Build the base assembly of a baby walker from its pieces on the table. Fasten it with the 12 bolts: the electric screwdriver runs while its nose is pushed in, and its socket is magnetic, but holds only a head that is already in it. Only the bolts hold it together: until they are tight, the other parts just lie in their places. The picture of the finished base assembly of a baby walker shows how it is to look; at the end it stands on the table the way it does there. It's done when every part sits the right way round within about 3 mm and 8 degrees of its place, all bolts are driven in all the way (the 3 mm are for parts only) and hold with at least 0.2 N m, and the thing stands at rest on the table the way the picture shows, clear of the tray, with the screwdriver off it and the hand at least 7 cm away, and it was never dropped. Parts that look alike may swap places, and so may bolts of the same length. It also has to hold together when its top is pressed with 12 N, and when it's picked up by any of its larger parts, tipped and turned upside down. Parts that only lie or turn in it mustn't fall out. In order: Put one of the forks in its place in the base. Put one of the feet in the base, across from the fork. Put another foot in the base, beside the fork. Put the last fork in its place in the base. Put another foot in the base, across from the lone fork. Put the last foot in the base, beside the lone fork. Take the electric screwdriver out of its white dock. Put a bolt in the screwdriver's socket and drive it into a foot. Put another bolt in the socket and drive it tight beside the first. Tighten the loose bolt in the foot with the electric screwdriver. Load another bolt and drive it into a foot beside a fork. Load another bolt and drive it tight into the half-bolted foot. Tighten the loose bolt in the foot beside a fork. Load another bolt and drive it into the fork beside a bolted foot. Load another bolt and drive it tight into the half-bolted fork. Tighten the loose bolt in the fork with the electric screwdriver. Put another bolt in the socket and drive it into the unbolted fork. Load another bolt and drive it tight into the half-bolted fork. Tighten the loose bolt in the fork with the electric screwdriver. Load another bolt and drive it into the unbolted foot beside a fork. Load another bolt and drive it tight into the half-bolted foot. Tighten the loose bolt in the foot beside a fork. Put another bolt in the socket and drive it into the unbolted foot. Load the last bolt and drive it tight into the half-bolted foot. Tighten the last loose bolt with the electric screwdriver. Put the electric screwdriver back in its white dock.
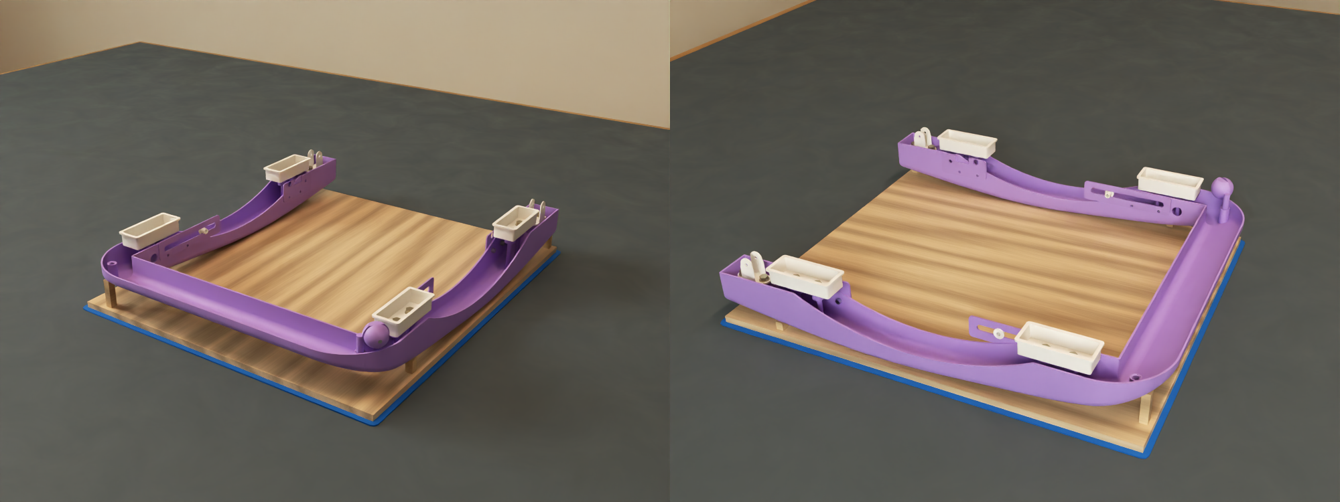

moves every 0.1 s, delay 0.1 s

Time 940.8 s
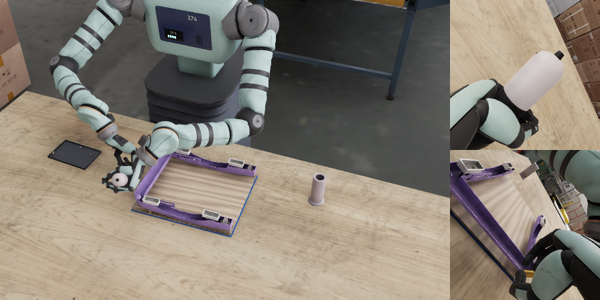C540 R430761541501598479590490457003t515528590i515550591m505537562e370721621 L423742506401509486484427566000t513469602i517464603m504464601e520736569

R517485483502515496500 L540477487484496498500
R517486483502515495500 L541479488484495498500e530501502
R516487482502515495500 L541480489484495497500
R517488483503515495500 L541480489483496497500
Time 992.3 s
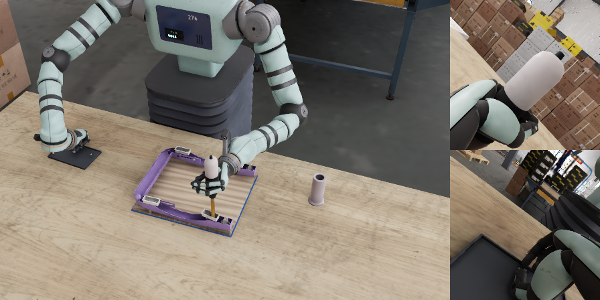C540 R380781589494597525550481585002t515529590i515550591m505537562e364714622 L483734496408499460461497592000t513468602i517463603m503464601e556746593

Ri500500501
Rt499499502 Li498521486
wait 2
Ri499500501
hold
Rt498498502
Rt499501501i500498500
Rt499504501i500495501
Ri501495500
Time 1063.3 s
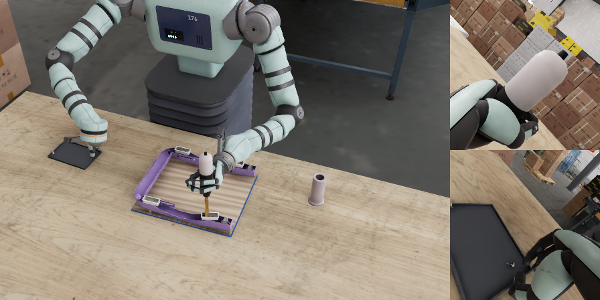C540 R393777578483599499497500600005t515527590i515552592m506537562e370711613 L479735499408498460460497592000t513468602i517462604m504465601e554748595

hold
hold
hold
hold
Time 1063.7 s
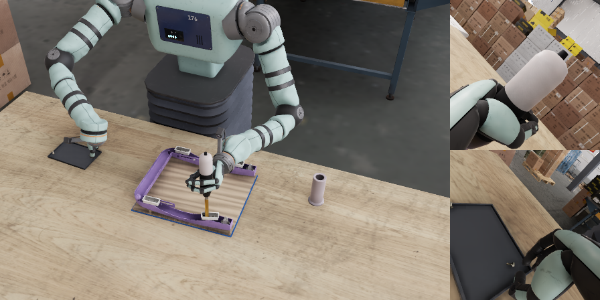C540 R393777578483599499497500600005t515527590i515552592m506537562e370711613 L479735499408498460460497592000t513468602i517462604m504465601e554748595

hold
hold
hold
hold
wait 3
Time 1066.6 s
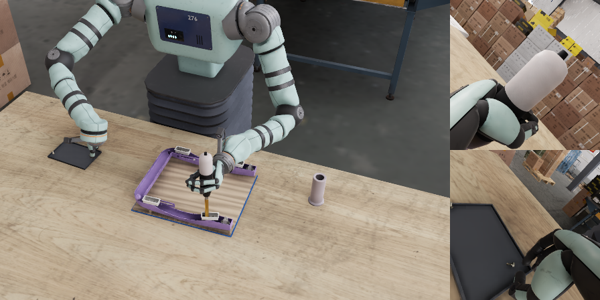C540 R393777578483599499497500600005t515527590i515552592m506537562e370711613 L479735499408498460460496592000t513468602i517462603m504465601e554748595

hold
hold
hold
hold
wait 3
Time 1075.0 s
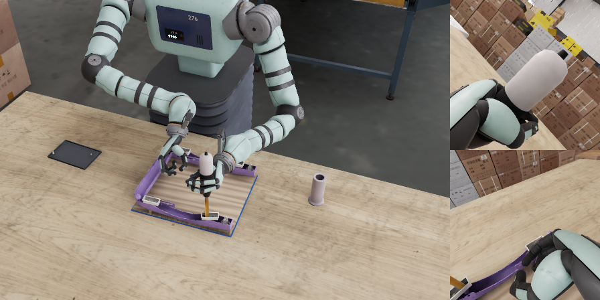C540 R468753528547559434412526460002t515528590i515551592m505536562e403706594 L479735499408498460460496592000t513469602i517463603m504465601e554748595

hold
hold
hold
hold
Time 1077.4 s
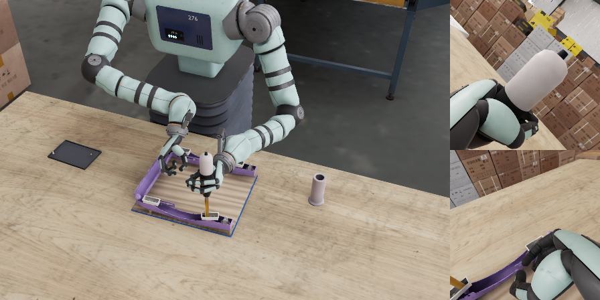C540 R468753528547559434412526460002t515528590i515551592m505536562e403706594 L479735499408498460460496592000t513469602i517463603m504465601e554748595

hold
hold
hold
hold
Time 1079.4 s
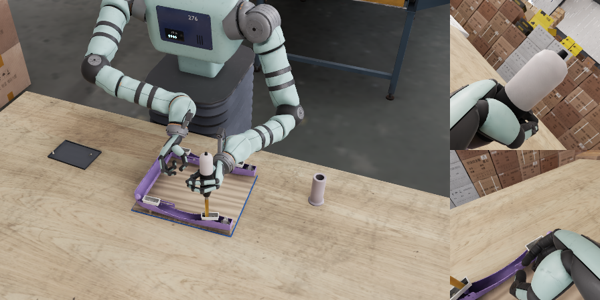C540 R468753528547559434412526460002t515528590i515551592m505536562e403706594 L479735499408498460460496592000t513469602i517463603m504465601e554748595

hold
hold
hold
hold
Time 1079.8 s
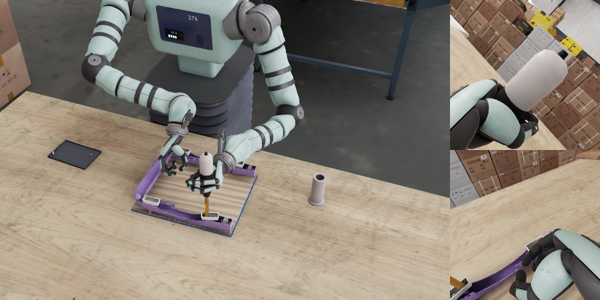C540 R468753528547559434412526460002t515528590i515551592m505536562e403706594 L479735499408498460460496592000t513469602i517463603m504465601e554748595

hold
hold
L500498501
hold
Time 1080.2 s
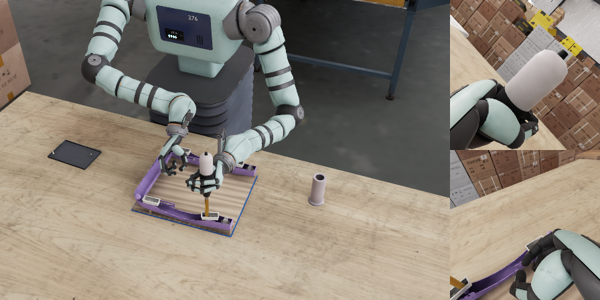C540 R468753528547559434412526460002t515528590i515551592m505536562e403706594 L479735499408498460460496592000t513469602i517463603m504465601e554748595

L499497500
hold
L499497501
L500496502
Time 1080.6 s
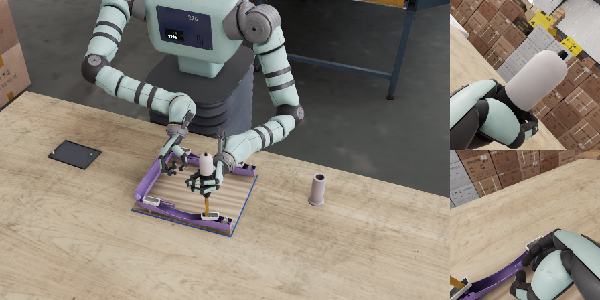C540 R468753528547559434412526460002t515528590i515551592m505536562e403706594 L479735498408498460460496592000t513469602i517463603m504465601e554748594

L500495502
hold
L499495502
L499495502
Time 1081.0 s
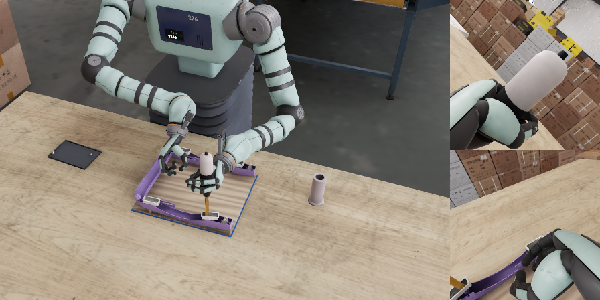C540 R468753528547559434412526460002t515528590i515551592m505536562e403706594 L479734498408497460460496592000t513469602i517463603m504465601e554748594

hold
hold
L500497501
hold
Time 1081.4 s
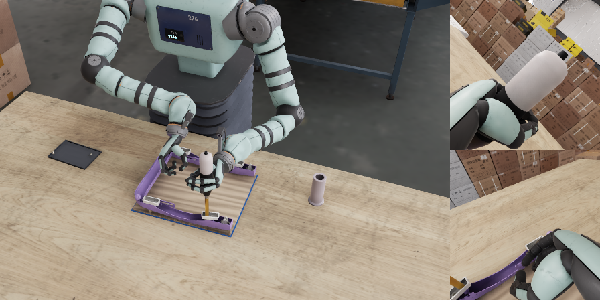C540 R468753528547559434412526460002t515528590i515551592m505536562e403706594 L479734498408497460460496592000t513469602i517463603m504465601e554748594

hold
hold
hold
hold
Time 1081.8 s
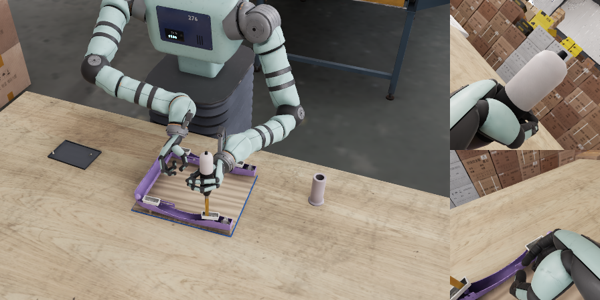C540 R468753528547559434412526460002t515528590i515551592m505536562e403706594 L479733498408497460460496592000t513469602i517463603m504465601e554748594

hold
hold
hold
hold
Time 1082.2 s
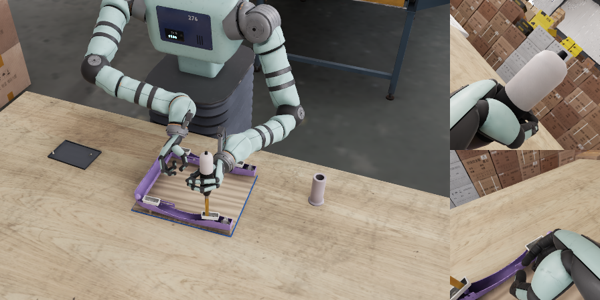C540 R468753528547559434412526460002t515528590i515551592m505536562e403706594 L479733498408497460460496592000t513469602i517463603m504465601e554748594

hold
hold
hold
Lt506484494
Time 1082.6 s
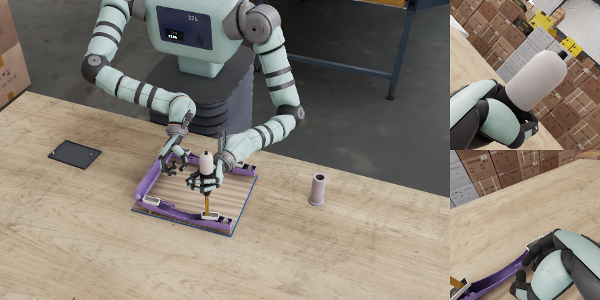C540 R468753528547559434412526460002t515528590i515551592m505536562e403706594 L479733498408497460460496592000t513469602i517463603m504465601e554748594

hold
hold
hold
hold
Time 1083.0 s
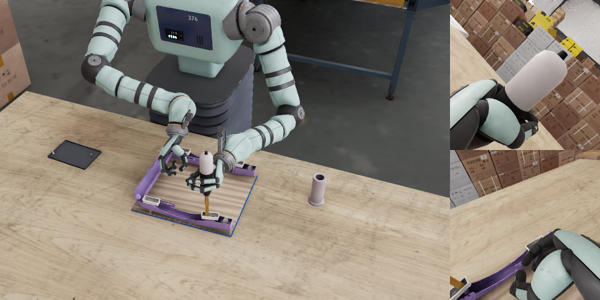C540 R468753528547559434412526460002t515528590i515551592m505536562e403706594 L479733498408497460460496592000t513468602i517463603m504465601e554748594

hold
hold
hold
hold
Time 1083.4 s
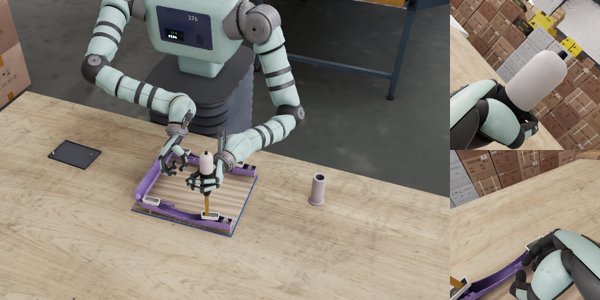C540 R468753528547559434412526460002t515528590i515551592m505536562e403706594 L479733498408497460460496592000t513468602i517463603m504465601e554748594

hold
hold
hold
hold
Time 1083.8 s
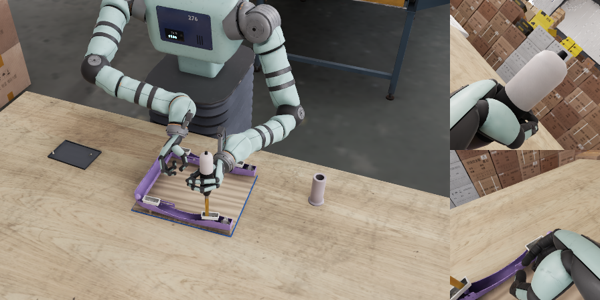C540 R468753528547559434412526460002t515528590i515551592m505536562e403706594 L479733498408497460460496592000t513468602i517463603m504465601e554748594

hold
hold
hold
hold
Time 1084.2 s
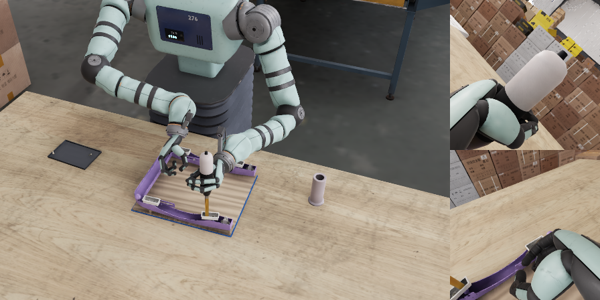C540 R468753528547559434412526460002t515528590i515551592m505536562e403706594 L479733498408497460460496592000t513468602i517463603m504465601e554748594

hold
hold
hold
hold
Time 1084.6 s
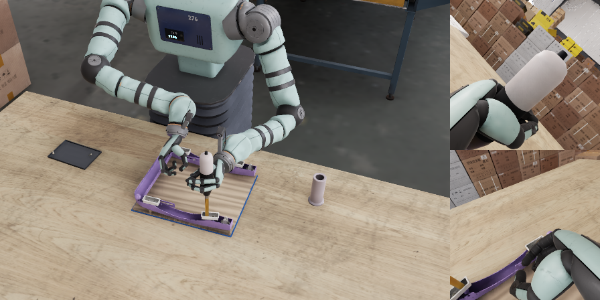C540 R468753528547559434412526460002t515528590i515551592m505536562e403706594 L479733498408497460460496592000t513468602i517463603m504465601e554748594

hold
hold
hold
hold
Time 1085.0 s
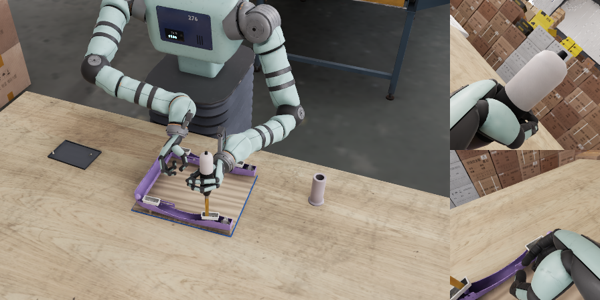C540 R468753528547559434412526460002t515528590i515551592m505536562e403706594 L479733498408497460460496592000t513468602i517463603m504465601e554748594

hold
hold
hold
hold
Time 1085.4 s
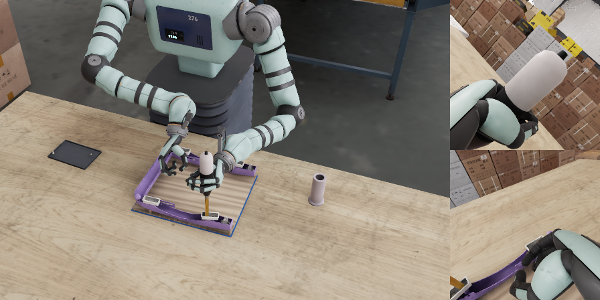C540 R468753528547559434412526460002t515528590i515551592m505536562e403706594 L479733498408497460460496592000t513468602i517463603m504465601e554748594

hold
hold
hold
hold
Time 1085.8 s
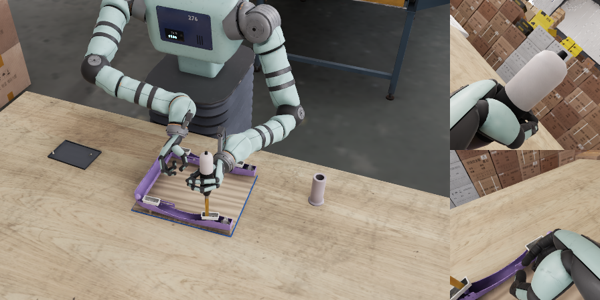C540 R468753528547559434412526460002t515528590i515551592m505536562e403706594 L479733498408497460460496592000t513468602i517463603m504465601e554748594

hold
hold
hold
hold
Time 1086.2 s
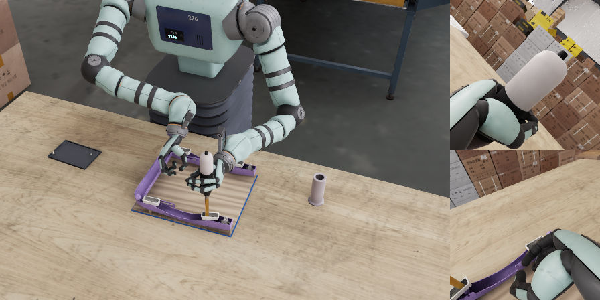C540 R468753528547559434412526460002t515528590i515551592m505536562e403706594 L479733498408497460460496592000t513468602i517463603m504465601e554748594

hold
hold
hold
hold
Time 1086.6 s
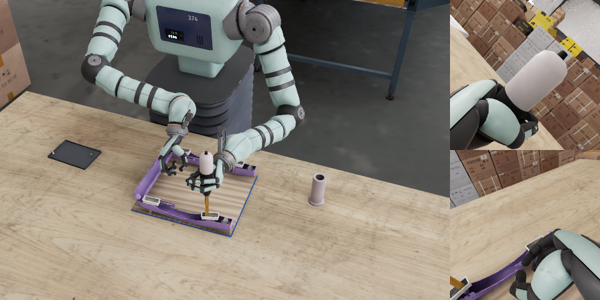C540 R468753528547559434412526460002t515528590i515551592m505536562e403706594 L479733498408497460460496592000t513468602i517463603m504465601e554748594

hold
hold
hold
hold
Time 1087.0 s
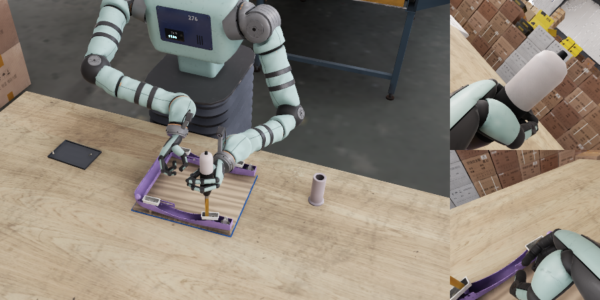C540 R468753528547559434412526460002t515528590i515551592m505536562e403706594 L479733498408497460460496592000t513468602i517463603m504465601e554748594

hold
hold
hold
hold
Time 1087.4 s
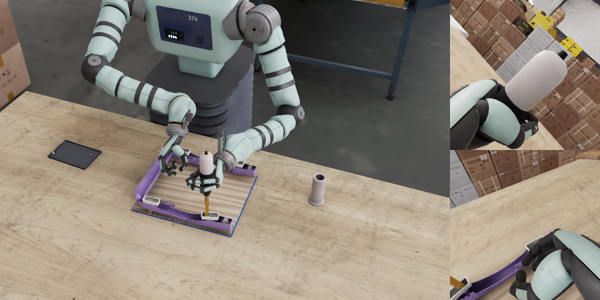C540 R468753528547559434412526460002t515528590i515551592m505536562e403706594 L479733498408497460460496592000t513468602i517463603m504465601e554748594

hold
hold
hold
hold
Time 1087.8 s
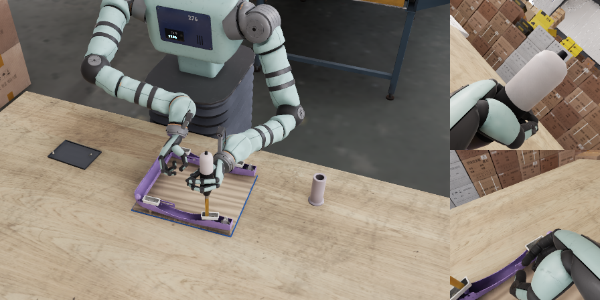C540 R468753528547559434412526460002t515528590i515551592m505536562e403706594 L479733498408497460460496592000t513468602i517463603m504465601e554748594

hold
hold
hold
hold
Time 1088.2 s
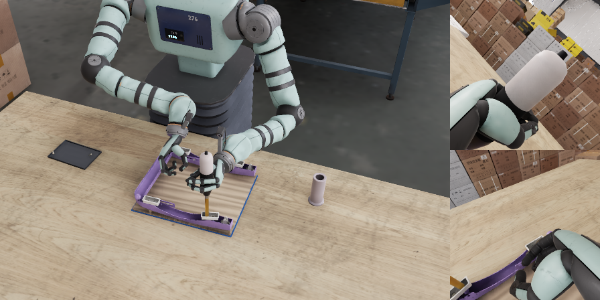C540 R468753528547559434412526460002t515528590i515551592m505536562e403706594 L479733498408497460460496592000t513468602i517463603m504465601e554748594

hold
hold
hold
hold
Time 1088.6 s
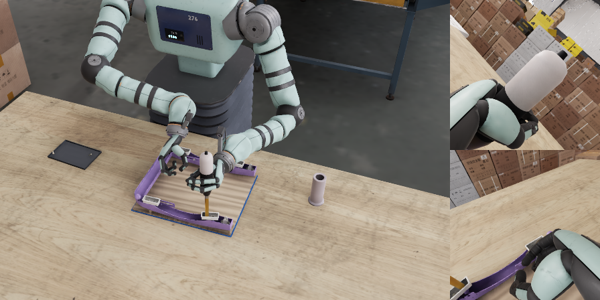C540 R468753528547559434412526460002t515528590i515551592m505536562e403706594 L479733498408497460460496592000t513468602i517463603m504465601e554748594

hold
hold
hold
hold
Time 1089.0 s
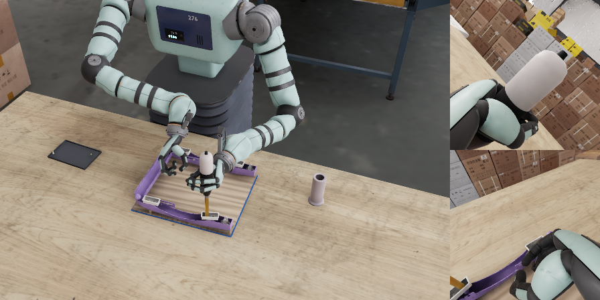C540 R468753528547559434412526460002t515528590i515551592m505536562e403706594 L479733498408497460460496592000t513468602i517463603m504465601e554748594

hold
hold
hold
hold
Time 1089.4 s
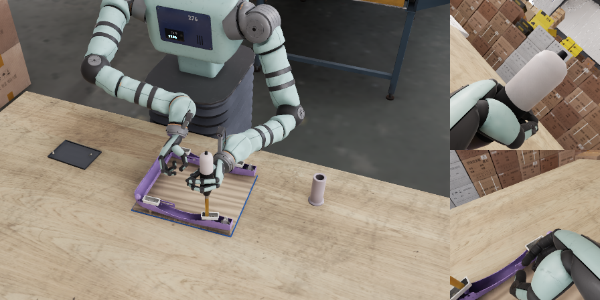C540 R468753528547559434412526460002t515528590i515551592m505536562e403706594 L479733498408497460460496592000t513468602i517463603m504465601e554748594

hold
hold
hold
hold
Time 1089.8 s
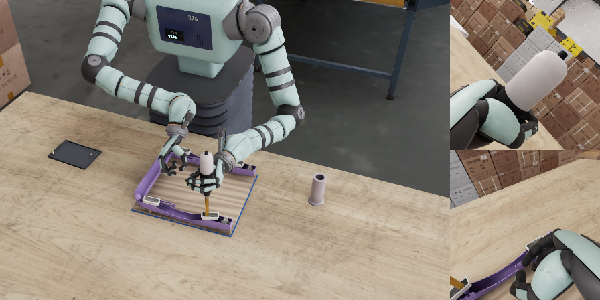C540 R468753528547559434412526460002t515528590i515551592m505536562e403706594 L479733498408497460460496592000t513468602i517463603m504465601e554748594

hold
hold
hold
hold
